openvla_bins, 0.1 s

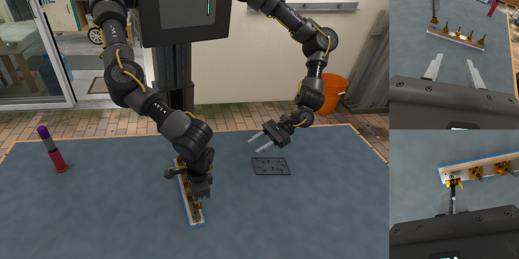R 8 228 786, 0 77 64, -29 -62 73, 7. L 230 65 909, -85 52 -1, -37 -60 71, 46. Camera 777, 1 -77 -64

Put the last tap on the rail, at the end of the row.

127 132 131 128 128 128 0 128 128 128 128 128 128 106
